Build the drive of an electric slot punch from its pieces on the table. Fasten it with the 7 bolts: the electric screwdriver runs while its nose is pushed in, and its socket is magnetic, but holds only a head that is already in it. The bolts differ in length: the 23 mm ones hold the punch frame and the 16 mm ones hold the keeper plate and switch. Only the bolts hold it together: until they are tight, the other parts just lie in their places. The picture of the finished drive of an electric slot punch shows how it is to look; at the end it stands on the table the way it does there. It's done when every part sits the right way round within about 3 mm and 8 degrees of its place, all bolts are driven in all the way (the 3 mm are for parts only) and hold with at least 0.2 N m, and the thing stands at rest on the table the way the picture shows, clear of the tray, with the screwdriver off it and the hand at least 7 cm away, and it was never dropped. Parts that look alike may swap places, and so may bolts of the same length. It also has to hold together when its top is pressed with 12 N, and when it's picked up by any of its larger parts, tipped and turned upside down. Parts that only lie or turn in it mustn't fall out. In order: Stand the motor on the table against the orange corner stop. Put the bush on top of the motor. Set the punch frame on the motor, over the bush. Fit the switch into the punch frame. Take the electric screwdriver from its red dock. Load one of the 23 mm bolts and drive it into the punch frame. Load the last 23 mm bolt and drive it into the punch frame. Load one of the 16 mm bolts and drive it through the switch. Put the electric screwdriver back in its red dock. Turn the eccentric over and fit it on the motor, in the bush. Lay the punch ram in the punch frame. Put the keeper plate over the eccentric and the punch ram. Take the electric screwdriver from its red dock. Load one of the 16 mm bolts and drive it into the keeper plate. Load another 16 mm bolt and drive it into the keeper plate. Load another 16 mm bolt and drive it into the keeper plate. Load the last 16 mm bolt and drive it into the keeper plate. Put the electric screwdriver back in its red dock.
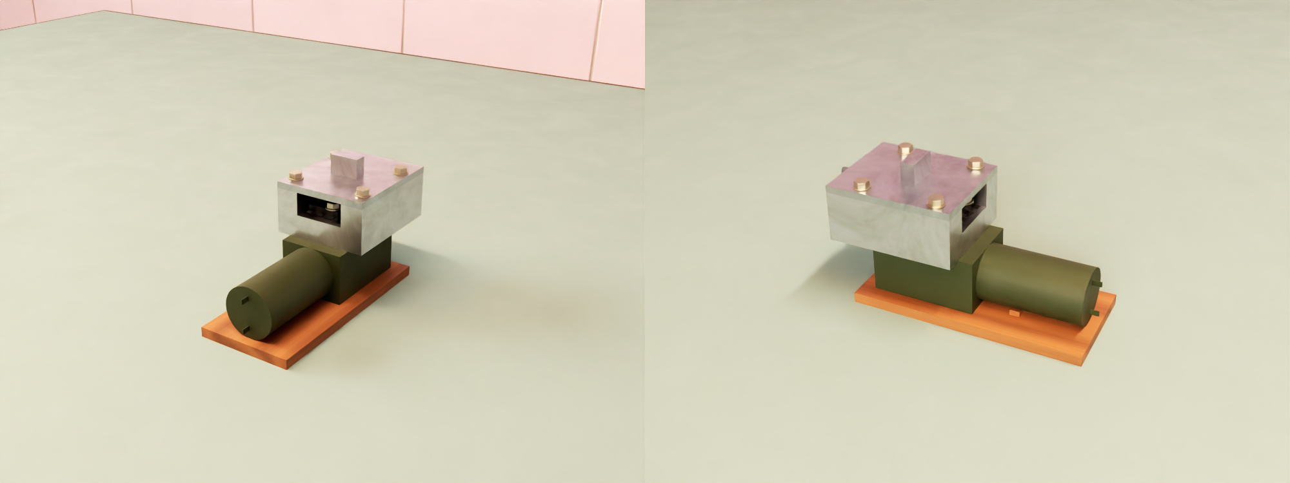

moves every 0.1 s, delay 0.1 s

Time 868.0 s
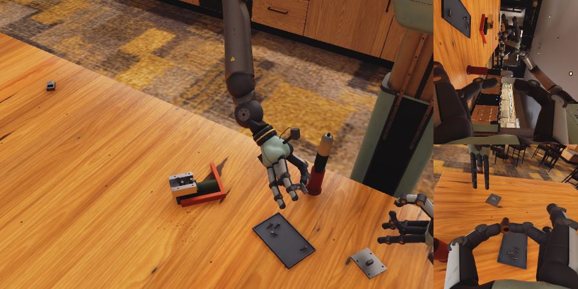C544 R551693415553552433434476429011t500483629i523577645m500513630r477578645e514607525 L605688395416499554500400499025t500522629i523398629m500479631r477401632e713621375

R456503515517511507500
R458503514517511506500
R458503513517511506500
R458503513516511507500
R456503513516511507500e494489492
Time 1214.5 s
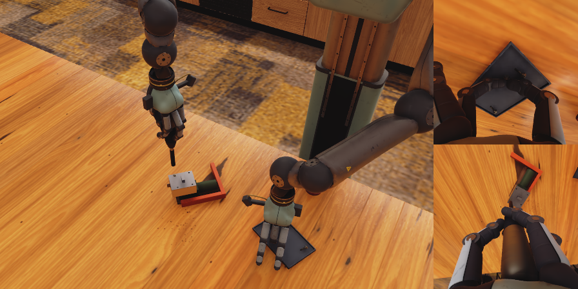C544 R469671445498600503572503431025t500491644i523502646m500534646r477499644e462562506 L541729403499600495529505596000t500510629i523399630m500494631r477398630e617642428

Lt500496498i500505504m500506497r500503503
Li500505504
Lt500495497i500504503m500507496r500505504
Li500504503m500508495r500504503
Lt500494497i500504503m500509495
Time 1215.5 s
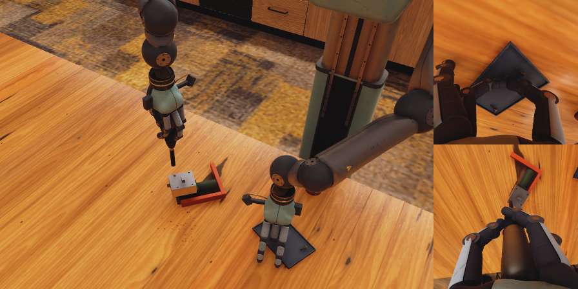C544 R469671445498600503572503431025t500491644i523502646m500534646r477499645e462562506 L541727404499600495529505596000t500509629i523412640m500494631r477410639e617642428

L501483500t500494496i500507504m500510494r500507504
Rr500501501 L501487501m500509494r500507504
Li500505502r500506503
Lt500495497i500504502m500509495r500506503
L502499500m500508495
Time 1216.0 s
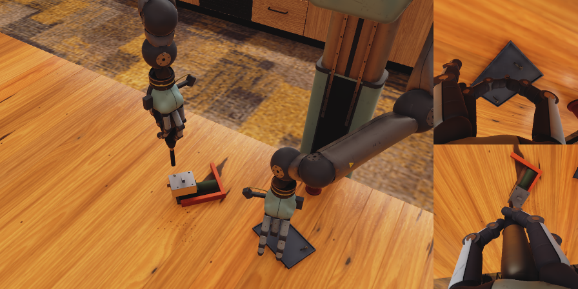C544 R469671445498600503572503431025t500491644i523502646m500534646r477499645e462562506 L541722404499600495529505596000t500509629i523421644m500495631r477420644e617642429

Li500502501
hold
hold
hold
hold
Rr500500499
hold
hold
Rr500501501
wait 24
Rr500500499
hold
hold
hold
Rr500501501
hold
hold
hold
hold
hold
hold
hold
R503497499 L503499501500499501500
R507496497 L507498502501499503500
R513494494500499500500 L515497504501499506500
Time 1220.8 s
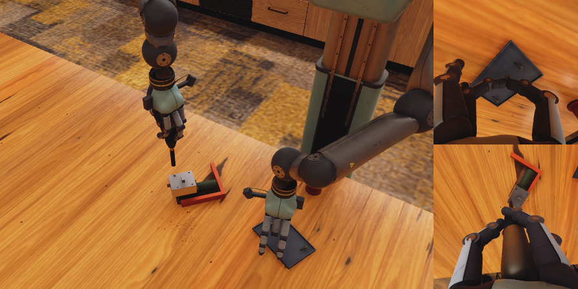C544 R470671444498600503572503431025t500491644i523502646m500534646r477499645e462561505 L542722404497600496528505596000t500509629i523422645m500495631r477422645e619643429

R521492489500498500500 L525497506501498510500
R528489484500497500500 L535496509502497514500
R536486480500497500500 L542495512502497518500
R540485478499497500500e515494472 L543494513502496521500
R542486477499497500500 L539493514503496524500
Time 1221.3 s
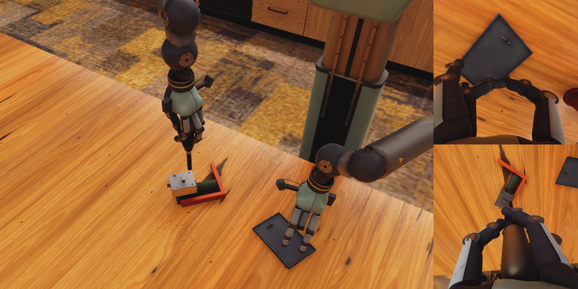C544 R486666435498600503576503435025t500491644i523502646m500534646r477499645e467559495 L560720409470595497521509597000t500509629i523422645m500495631r477422645e655650436

R541485477500496500500 L529492512503496526500
R540485477500496499500 L518492508503495527500
R539485476499497499500 L510493505503495528500
R538486477500497500500e524493471 L504494503503495529500m500507496
R538485478500496500500 L500494502503494529500
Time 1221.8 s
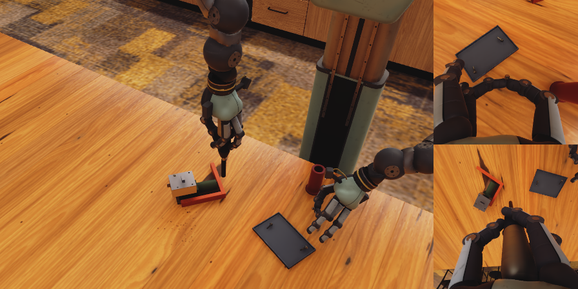C544 R508658422498600503580503440025t500491644i523502646m500534646r477499645e478557480 L568715413428570498508510599000t500509629i523422645m500495631r477422645e683645451

R539485479499496499500 L495493501503494528500
R535487482499497499500 L488494500502495527500
R529488484e524493480 L477495499502495527500
R521490487500498500500e523488484 L468496497503495525500
R513494491e517489490 L460496494503496522500
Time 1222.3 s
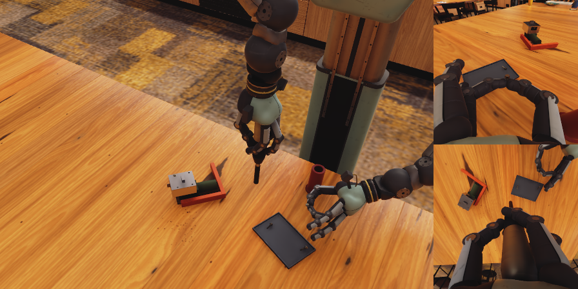C544 R525652411498600502583503444025t500491644i523502646m500534646r477499645e491552468 L558711412404526493494505600000t500509629i523422645m500495631r477422645e676650460

R507496496499499499500 L458496493502496519500
L460496493501497515500
L466497495501498511500
R500498502 L474497496501498507500
L481497499
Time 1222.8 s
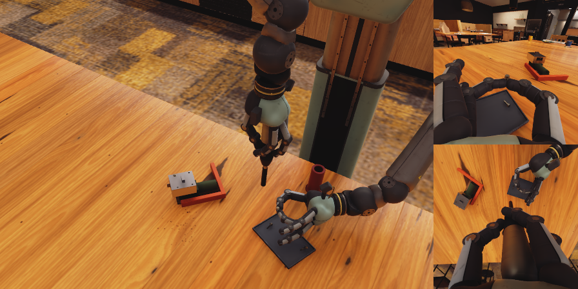C544 R527652410499600502584501445025t500491644i523502646m500534646r477499645e493551468 L538710408401501488488500599000t500509629i523422645m500495631r477422645e655656456

L489497500
L495499501500500500500
L498499501
hold
hold
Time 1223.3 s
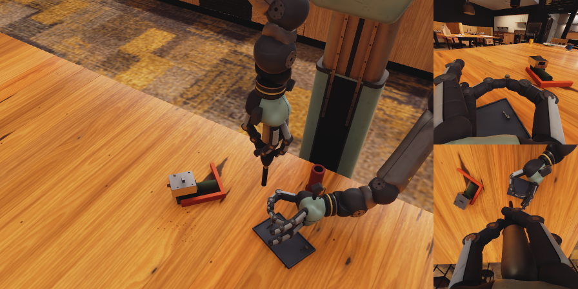C544 R527652410499600502584502445025t500491644i523502646m500534646r477499645e493551468 L535709408401500488488500599000t500509629i523422645m500495631r477422645e652656455

hold
hold
hold
hold
Rt500518490
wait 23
Lt500495496
hold
hold
hold
hold
hold
hold
hold
hold
hold
hold
Rr500501501
hold
hold
hold
hold
hold
hold
hold
hold
Rr500500499
hold
hold
Rr500501501
hold
hold
hold
hold
hold
hold
hold
hold
hold
hold
hold
hold
Rr500500499
hold
hold
hold
Rr500501501
hold
hold
hold
R500501501
R501505501500501500500
R504512501500502501500
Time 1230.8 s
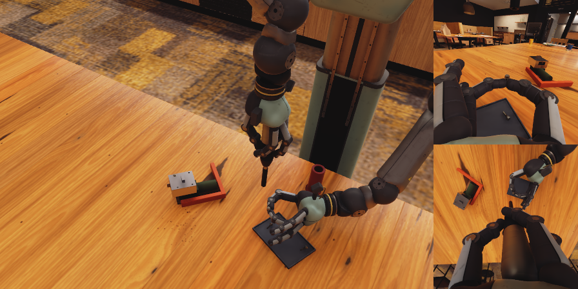C544 R527653410499600502583502445025t500491644i523502646m500534646r477499645e493552467 L535709408401500488488500599000t500509629i523422645m500495631r477422645e652656455

R506520500500503501500
R508525500500504500500
R509526499500504500500e508517492
R507522500499503500500 Le500499496
R506515501499502500500
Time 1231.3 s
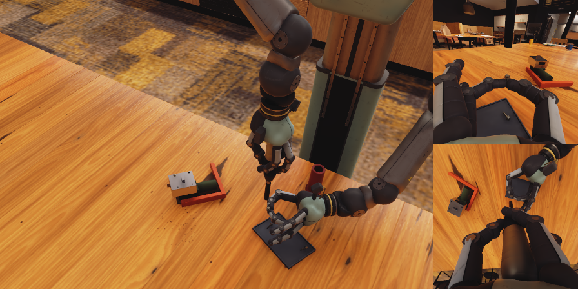C544 R531666409498600502580503440025t500491644i523502646m500534646r477499645e497560463 L535709408401500488488500599000t500509629i523422645m500495631r477422645e653656455

R503506501
R501503502500501500500
hold
hold
R500498502
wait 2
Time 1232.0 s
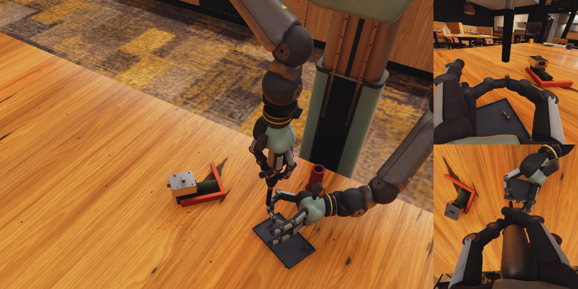C544 R532669409498600502579503438025t500491644i523502646m500534646r477499645e497562462 L535709408401500488488500599000t500509629i523422645m500495631r477422645e652656455

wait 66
R500499502
R501502503
R502505504
R502507505
R502508505
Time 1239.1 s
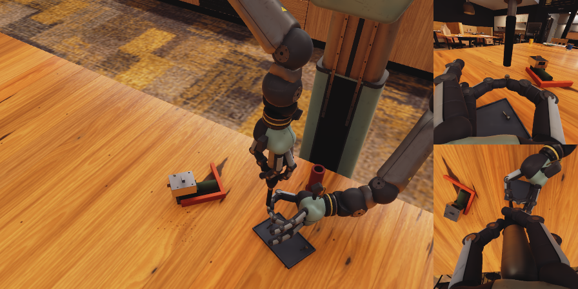C544 R532671410498600502579503438025t500491644i523502646m500534646r477499645e497563462 L535709408401500488488500599000t500509629i523422645m500495631r477422645e652656455

R502506503
R501503502
hold
hold
hold
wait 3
